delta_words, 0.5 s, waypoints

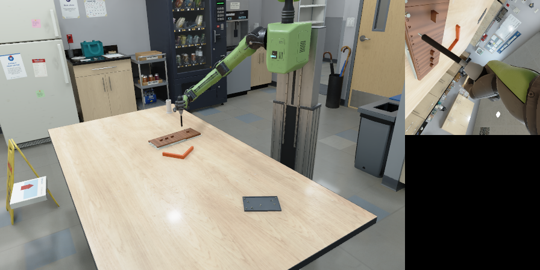R -217 593 1821, -88 3 -48, 48 1 -88, 0, tips 35 64 102, 20 38 68, 5 37 67, -10 33 62. Base. Camera 778, -2 40 92, 100 4 0

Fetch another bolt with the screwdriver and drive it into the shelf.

R left 2 down 10 near 2 tipaway 1 cw 2 tipright 1t500501499i501507490m500509491r500510492 B500500500
